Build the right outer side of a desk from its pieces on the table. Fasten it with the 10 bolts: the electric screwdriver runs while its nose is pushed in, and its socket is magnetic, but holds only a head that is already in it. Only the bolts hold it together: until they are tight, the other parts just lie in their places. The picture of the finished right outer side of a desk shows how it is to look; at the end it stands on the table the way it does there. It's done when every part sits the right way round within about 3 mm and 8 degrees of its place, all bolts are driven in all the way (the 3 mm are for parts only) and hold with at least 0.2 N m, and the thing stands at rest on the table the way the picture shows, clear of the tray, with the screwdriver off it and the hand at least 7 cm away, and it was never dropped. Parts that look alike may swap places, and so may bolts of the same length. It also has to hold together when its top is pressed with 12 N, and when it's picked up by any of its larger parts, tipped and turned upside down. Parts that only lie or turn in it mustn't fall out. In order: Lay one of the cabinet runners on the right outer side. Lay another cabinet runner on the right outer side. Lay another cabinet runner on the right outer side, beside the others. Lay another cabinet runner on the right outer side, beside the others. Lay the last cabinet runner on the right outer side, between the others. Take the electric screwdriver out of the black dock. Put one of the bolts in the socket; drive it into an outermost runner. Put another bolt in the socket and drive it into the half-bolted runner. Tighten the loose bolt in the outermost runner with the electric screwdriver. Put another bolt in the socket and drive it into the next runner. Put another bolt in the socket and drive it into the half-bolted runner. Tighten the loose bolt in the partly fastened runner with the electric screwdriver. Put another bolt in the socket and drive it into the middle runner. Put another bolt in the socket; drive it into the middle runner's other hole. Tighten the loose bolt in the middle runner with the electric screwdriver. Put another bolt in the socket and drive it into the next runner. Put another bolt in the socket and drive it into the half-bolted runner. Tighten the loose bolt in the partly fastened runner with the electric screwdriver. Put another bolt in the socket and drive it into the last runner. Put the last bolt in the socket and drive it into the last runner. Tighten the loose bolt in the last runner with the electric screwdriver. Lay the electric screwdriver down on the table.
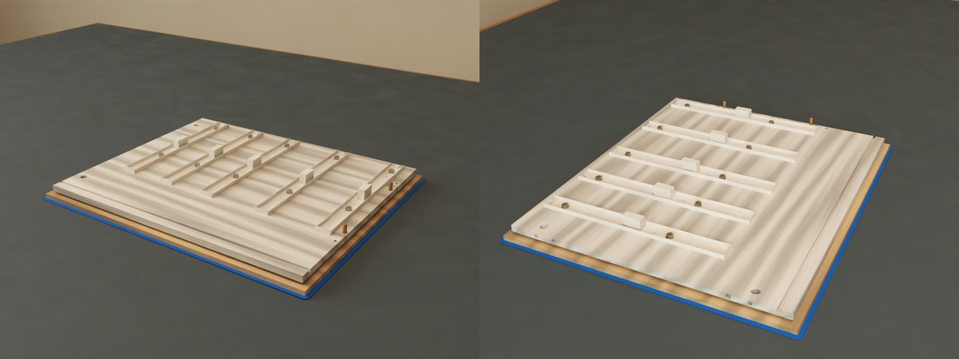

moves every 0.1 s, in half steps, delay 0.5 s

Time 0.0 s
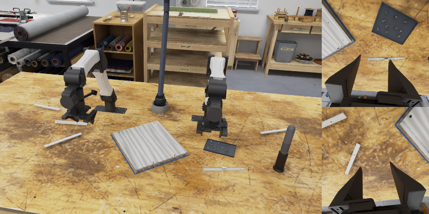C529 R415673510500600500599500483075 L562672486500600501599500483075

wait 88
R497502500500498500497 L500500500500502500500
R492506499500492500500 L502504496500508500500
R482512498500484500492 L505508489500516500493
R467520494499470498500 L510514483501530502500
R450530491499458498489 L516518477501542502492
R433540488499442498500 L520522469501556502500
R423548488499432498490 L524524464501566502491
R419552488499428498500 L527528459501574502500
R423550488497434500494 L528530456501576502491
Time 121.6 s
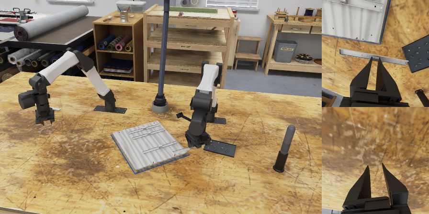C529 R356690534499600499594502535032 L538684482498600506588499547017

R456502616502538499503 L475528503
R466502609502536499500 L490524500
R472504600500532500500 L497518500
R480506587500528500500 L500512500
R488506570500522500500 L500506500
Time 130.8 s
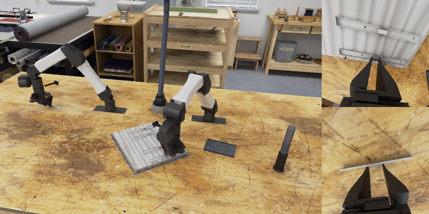C529 R333697598498600501596502471035 L514695481499600506587497550017

hold
hold
hold
hold
hold
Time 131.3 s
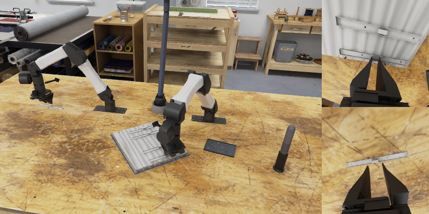C529 R333693599498600501596502471035 L514695481499600506587497550017

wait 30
L500504500
L500502500
L501500502500500500515
hold
L500500500
hold
hold
R500498500500506500500 L499492498
R500498500500514500503 L500486497
R500498500500528500500 L504476495498500501500
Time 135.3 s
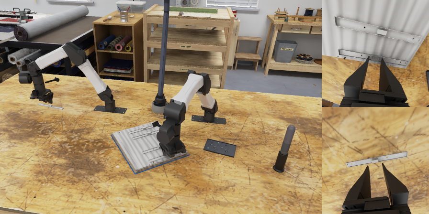C529 R333693599498600501596502471035 L515695481499600506587497550032

R501498502500540500494 L510468493497500502505
R502498503498554501500 L525460483492500503500
R502496503497564500497 L540458474489500505500
R502494503497572500500 L562458464483500507500
R502494503500576500500 L579460459479500508500
R502494503500578500500 L594464454473500507500
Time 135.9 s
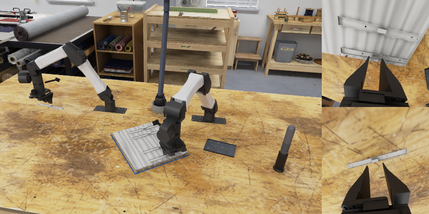C529 R333692599498600501591502460038 L515693481499600506587498550033

R502494503498580501495 L602466451470500506505
R502494503498578501500 L607468454470500502500
R502494503498578501500 L612468461468498500504
R502496503498574501500 L615468469469498497500
R501500504498568501500 L617468475469498495503
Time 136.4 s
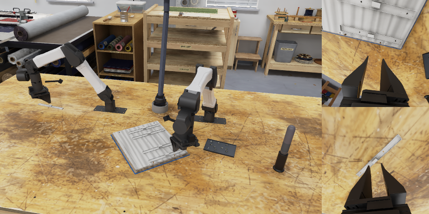C529 R334691600498600501557502418030 L528683473494600493586509550037

R500502503498556501500 L618468481470498492500
R501504502500544500503 L620464487469498490503
R501504502500530500500 L619464492469496487500
R500506500500518500495 L618464498470496485503
L616464505473496482500
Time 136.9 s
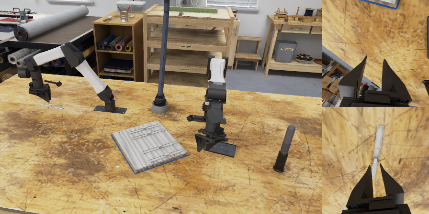C529 R334690601497600501499501400025 L553676464493595468585522547047

L614464513473494479503
L613464519474494477500
L613464521474492477503
L610466525474492474500
L608466532478490472500
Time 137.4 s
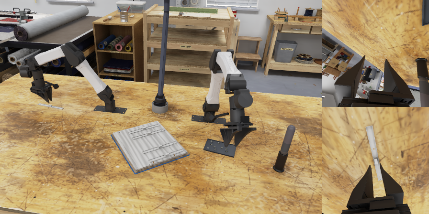C529 R334691601498600501472500404023 L580668461504584446586525544053

L604468537479490470500
L601468539482490471504
L588472539486490473500
L573476534490492478500
L553482527493494483500
